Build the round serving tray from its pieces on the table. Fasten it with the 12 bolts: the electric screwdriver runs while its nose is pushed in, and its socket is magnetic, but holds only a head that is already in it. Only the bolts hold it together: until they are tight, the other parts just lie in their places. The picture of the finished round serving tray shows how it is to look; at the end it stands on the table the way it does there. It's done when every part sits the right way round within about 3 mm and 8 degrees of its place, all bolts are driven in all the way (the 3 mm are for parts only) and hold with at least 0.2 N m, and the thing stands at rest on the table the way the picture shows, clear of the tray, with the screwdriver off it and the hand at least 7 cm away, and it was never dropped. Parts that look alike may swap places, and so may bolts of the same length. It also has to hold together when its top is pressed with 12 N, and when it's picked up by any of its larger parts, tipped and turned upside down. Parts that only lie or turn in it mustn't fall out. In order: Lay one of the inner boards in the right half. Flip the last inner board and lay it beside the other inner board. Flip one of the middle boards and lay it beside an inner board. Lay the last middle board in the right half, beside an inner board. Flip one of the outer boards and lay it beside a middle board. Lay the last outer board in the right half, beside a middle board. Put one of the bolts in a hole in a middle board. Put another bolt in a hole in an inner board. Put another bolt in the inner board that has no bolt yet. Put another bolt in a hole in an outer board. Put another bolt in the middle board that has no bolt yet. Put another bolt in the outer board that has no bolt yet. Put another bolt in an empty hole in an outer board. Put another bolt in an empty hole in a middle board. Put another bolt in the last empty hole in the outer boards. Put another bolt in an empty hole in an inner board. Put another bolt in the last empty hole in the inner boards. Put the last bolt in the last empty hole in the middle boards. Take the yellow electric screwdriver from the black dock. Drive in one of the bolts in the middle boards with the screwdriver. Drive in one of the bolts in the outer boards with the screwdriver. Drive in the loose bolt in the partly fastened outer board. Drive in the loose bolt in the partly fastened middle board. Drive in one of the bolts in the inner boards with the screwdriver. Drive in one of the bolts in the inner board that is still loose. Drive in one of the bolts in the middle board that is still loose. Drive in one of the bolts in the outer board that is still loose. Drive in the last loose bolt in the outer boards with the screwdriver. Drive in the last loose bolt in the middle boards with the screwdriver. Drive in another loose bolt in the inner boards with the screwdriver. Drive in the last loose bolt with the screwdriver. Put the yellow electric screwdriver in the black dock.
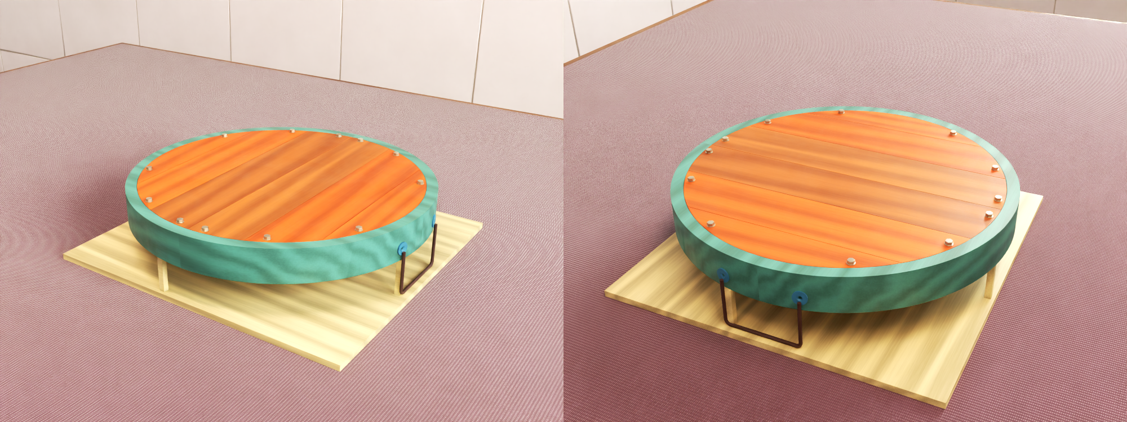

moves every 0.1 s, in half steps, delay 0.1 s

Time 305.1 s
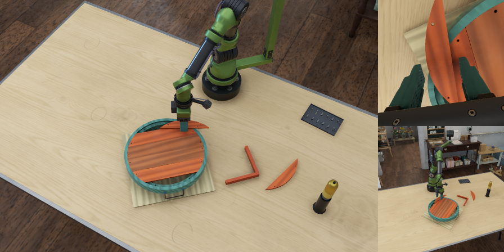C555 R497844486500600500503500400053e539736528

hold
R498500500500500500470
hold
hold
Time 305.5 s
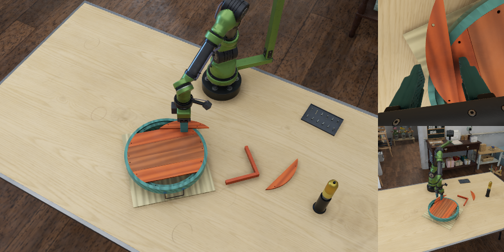C555 R497844486500600500503500400053e539736528

hold
hold
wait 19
R500492500
R500480500
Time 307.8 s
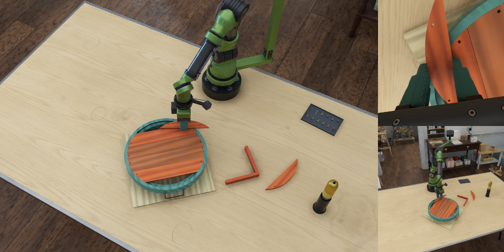C555 R497844486500600500503500400035e539736528

R493472496500498500500
R476472487502494500500
R455480474504488499500
R435492458508480498500
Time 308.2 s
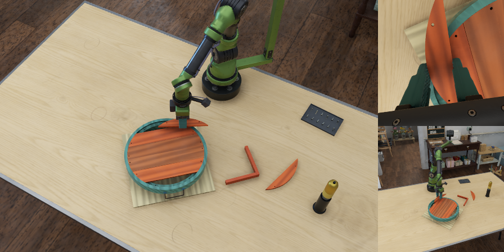C555 R494839485500600500505500400035e538735530

R427502453508478500500
R433504460506480501500
R450502471504484499500
R471500482
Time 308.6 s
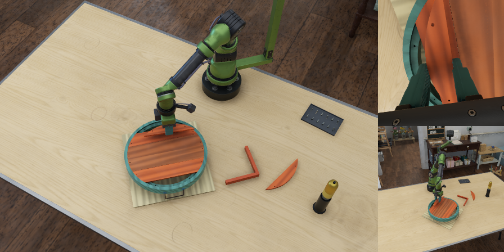C555 R479838476500600507521506402035e533743511

R486500491500496502500
R493500496
R495500497500500500500
R496500499
